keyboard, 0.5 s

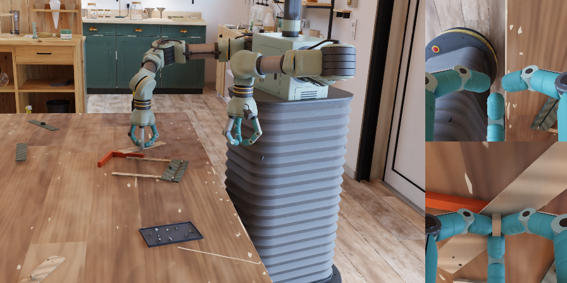R -237 597 1813, 0 100 0, 88 0 -47, 7, tips 0 -12 133, 11 7 133, -9 5 132. L 101 468 1486, 0 100 0, -79 0 -62, 14, tips 0 15 133, 13 -8 133, -13 -8 133. Base. Camera 644, 1 30 95, 100 -4 0

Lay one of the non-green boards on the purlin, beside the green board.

R> d54 f5 s88 q26 x7
